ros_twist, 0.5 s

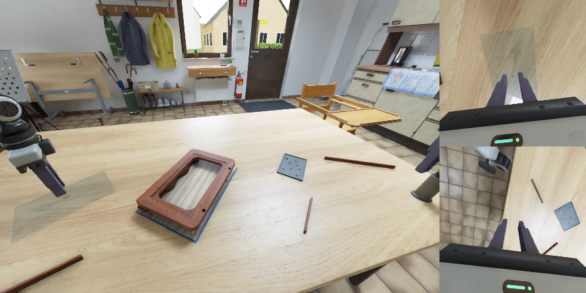R 369 -400 238, 0 0 -100, 95 30 -1, 30. L 499 504 54, 0 0 -100, 71 70 0, 30. Base. Camera 159 0 434, 84 0 -55, 0 -100 0

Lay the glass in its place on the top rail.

right_twist: {linear: {x: 0.000, y: 0.000, z: 0.000}, angular: {x: 0.00, y: 0.00, z: 0.00}}
right_gripper: {position: 0.030}
left_twist: {linear: {x: 0.001, y: -0.003, z: -0.028}, angular: {x: 0.00, y: 0.00, z: 0.00}}
left_gripper: {position: 0.030}
cmd_vel: {linear: {x: 0.000, y: 0.000}, angular: {z: 0.000}}
